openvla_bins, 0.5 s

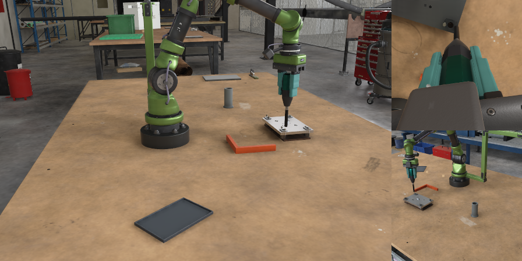R 302 -127 1208, 3 95 32, 63 23 -74, 34. Camera 1199, -2 -95 -32

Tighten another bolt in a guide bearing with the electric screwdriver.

126 134 129 128 128 128 0
